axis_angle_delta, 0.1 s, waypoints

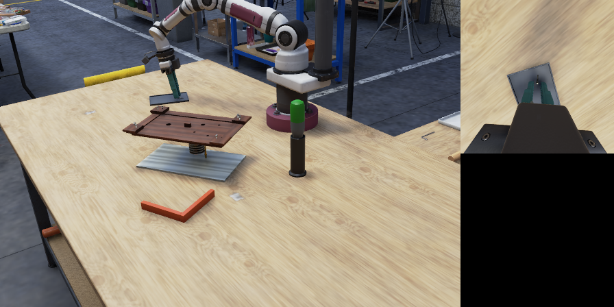R 197 -456 21, -12 12 -98, 69 72 0, 14. Camera 957 1205 667, -45 -77 -45, -84 53 -6

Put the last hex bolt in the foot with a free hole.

position: 0.1 -0.1 -0.6; rotation: -0.18 -0.07 0.98 0.3
